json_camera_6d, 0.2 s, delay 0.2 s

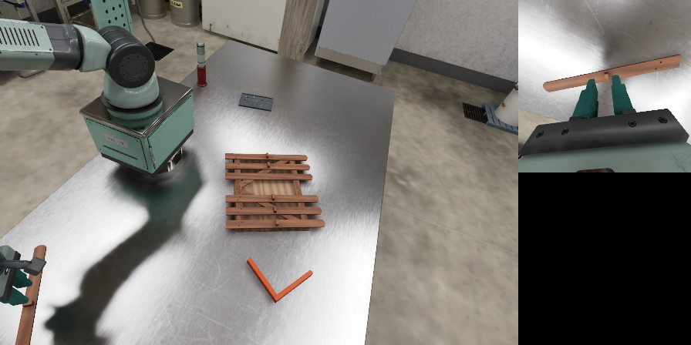R -515 258 616, -11 65 75, 26 75 -61, 26. Camera 773, 12 -65 -75
{"arm": {"position": [-0.515, 0.258, 0.616], "rotation": [0.959, -0.125, 0.253, 0.258, 0.753, -0.606], "gripper": 0.026}}

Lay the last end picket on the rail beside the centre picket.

{"arm": {"position": [-0.529, 0.269, 0.624], "rotation": [0.948, -0.149, 0.281, 0.294, 0.746, -0.597], "gripper": 0.026}}
